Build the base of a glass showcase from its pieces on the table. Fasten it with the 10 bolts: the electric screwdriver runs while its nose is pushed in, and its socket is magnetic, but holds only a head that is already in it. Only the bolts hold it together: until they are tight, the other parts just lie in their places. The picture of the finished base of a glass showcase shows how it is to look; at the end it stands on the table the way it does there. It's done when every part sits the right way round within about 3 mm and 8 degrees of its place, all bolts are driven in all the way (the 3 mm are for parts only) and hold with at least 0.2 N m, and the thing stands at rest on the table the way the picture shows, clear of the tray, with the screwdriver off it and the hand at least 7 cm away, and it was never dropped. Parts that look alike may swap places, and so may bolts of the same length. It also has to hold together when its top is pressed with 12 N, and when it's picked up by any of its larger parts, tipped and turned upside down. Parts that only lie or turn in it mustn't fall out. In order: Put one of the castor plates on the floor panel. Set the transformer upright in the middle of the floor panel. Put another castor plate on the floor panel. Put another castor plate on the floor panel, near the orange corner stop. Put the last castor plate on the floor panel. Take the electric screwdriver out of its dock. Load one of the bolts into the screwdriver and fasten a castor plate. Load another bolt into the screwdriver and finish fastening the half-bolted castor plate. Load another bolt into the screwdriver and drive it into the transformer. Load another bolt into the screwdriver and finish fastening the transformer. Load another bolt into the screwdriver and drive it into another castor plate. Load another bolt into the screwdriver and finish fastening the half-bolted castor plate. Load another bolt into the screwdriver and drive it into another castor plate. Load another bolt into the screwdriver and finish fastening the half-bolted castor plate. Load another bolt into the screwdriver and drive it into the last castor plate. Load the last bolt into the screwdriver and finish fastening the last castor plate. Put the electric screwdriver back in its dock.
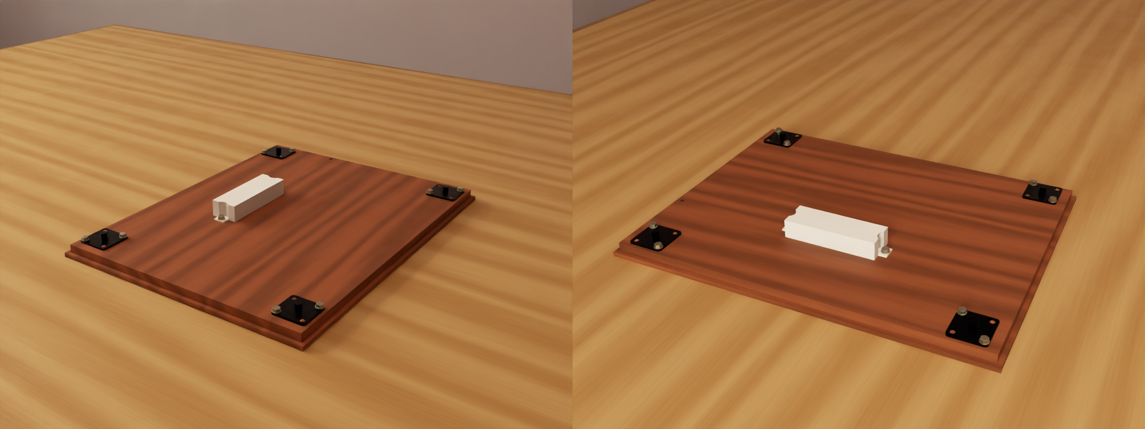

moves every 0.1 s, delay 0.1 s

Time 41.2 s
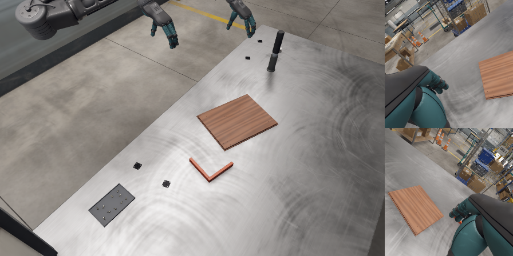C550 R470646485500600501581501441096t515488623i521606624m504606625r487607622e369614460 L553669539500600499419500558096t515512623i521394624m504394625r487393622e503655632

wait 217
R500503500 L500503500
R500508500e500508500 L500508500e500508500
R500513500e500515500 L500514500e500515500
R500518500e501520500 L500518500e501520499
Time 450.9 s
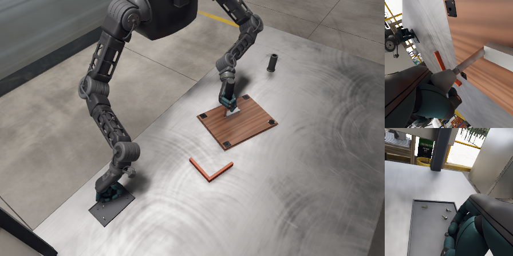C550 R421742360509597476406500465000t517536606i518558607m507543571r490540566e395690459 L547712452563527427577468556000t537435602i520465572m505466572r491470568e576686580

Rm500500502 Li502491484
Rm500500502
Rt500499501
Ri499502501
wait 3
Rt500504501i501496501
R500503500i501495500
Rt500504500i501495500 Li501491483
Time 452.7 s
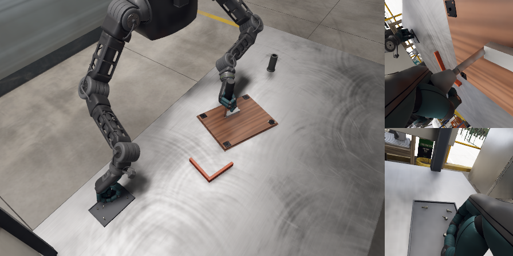C550 R421742360509597476406500465000t518539605i519552607m507544572r490540564e395690459 L547712452563527427577468556000t537435602i519465572m505466572r491470568e576686580

R499492500m500500497r500500497
R499490500m500500497r500500497
R499488500m500500497r500501497 Li502491483
R499489499m500500497
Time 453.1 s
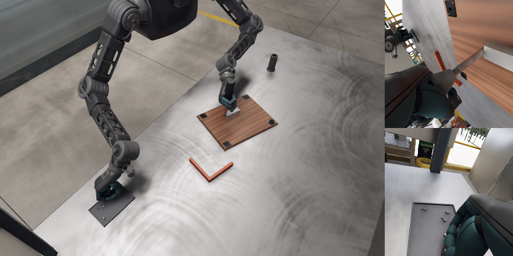C550 R421740360509597476406500465000t518539605i519552607m507543568r490540560e394690459 L547712452563527427577469556000t537435602i519465572m505466572r491470568e576686580

Rm500500497r500501498
Rm500500497r500501498
Rm500501498 L500505500
Rr500501499
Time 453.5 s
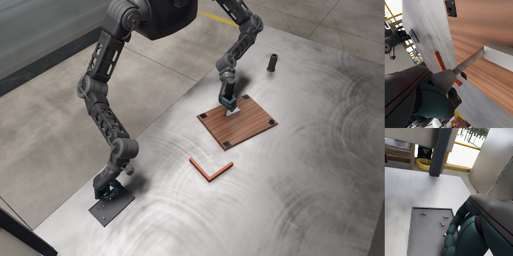C550 R421737360509597476406500465000t518539605i519552607m507544564r490542557e394689459 L547712452563527427577468556000t537435602i519465572m505466571r491470568e576686580

Rm500501499
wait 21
Lm501490482
hold
hold
hold
hold
hold
hold
hold
hold
hold
hold
Ri501496498
hold
hold
hold
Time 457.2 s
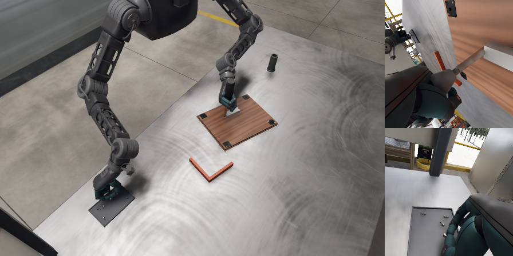C550 R421737360509597476406500465000t518539605i520552607m507545563r490543556e394689459 L547712452563527427577469556000t537435602i519465572m506466572r491470568e576686580

Ri500495498
hold
Lm500491481
Rt501505498
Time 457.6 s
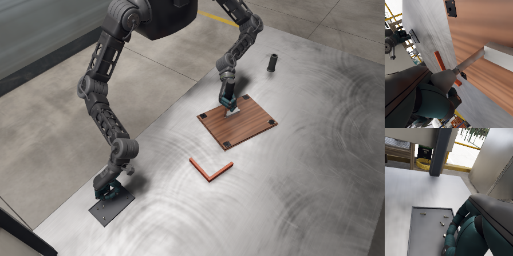C550 R421737360509597476406500465000t517539605i519552608m507545563r490543556e394689459 L547712452563527427577469556000t537435602i519465572m506466572r491470568e576686580

hold
Ri501495497 Li503491484
hold
hold
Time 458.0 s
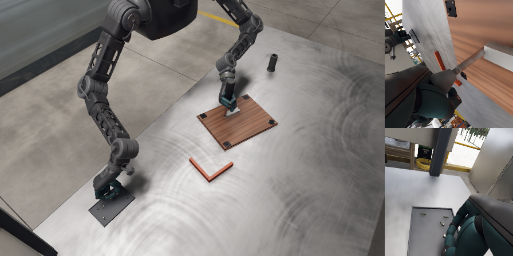C550 R421737360509597476406500465000t517539606i519552608m507545563r490543556e394689459 L547712452563527427577469556000t537435602i520465572m505466571r491470568e576686580

hold
hold
hold
Li502491484
hold
hold
hold
hold
Lm501490482
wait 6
Li501491483
hold
hold
hold
hold
hold
R500498501
R501495501 L500504500
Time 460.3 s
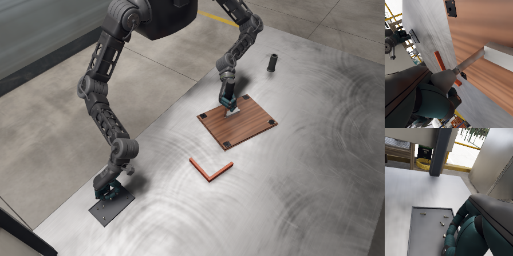C550 R421737360509597476406500465000t517539606i519552608m507545563r490543556e394689459 L547712452563527427577469556000t537435602i519465572m505466571r491470568e576686580

R504491503500497499500 L500503500i502491483
R510485507500491499500e487495504 L500501500
R517480513499485500500 L500500500m501491481
R526476517499479500500t501505498 L499499499498499498500
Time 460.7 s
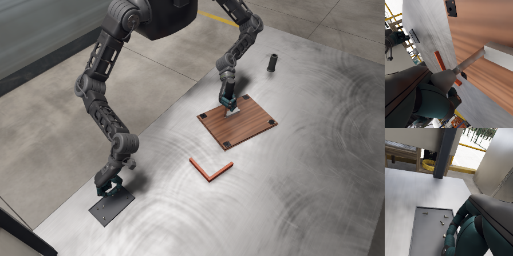C550 R424732362512596477410501457000t517539606i519552608m507545563r490543556e391688460 L547711452563526427577469556000t537435602i519465572m505466571r491470568e576686580

R534473520499475499500 L497498499498500496500
R538471521498472497500e481489510 L495497500498500494500
R540471523498471497500 L493496500498500492500
R539474524497471496500 L490497499498500490500
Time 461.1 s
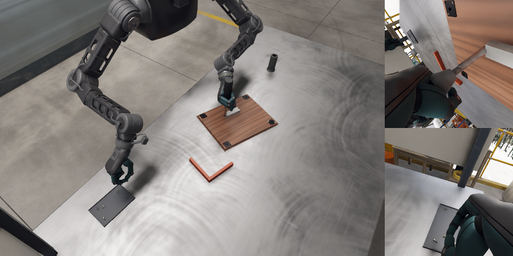C550 R439721371522596480432501427000t518539606i519552608m507545563r490543556e383685464 L546710452565523427575465556000t537435602i520465572m506466571r491470568e575686579

R540477525497472494500e485493510 L488497498499500488500
R540478525497472493500 L487498498499500486500
R540478525497472492500 L486498498499500486500
R541480525498473491500 L487498499499500486500
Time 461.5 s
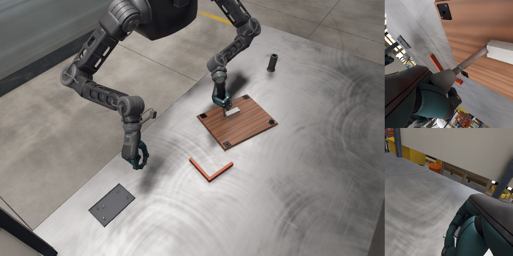C550 R456711382536593488467500405000t518539606i519552608m507545563r490543556e377682468 L541709452568511427568452556000t537435602i520465572m506466571r491470568e573689576

R542482525499473489500e494493502 L488497498499500487500
R543482524500474488500 L489493498499500489500
R543483524500475487500 L492488497499500491500
R544485524502475485500 L498484497500499495500
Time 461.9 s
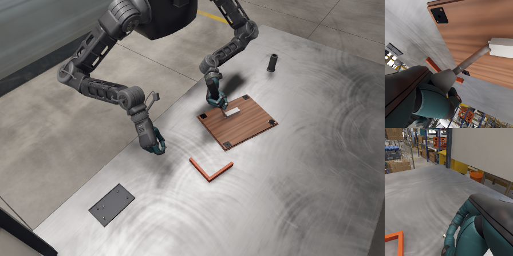C550 R474703394551586504505501400000t518540606i519552608m507545563r490543556e375679468 L536707452568498427559442557000t537435602i520465572m506466571r491470568e569690572

R544488524504476484500 L503481497500497498500m500491481
R544490524505477483500e505494483 L507477495500496502500
R544492524507477482500 L511473492500495505500
R545494524509478482500 L516471490500494508500
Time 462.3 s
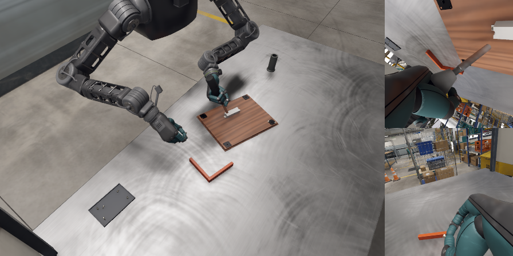C550 R493697406564572528540501408000t518540606i519552608m507545563r490543556e376677463 L538698450572496430555441559000t537435602i520465572m505466571r491470568e569689569

R546496524510480482500 L520470489499492509500
R547500525513481481500e538528492 L522469489499492509500
R548503525515481481500 L523468490499491510500
R550506526517482481500 L524467490498491510500
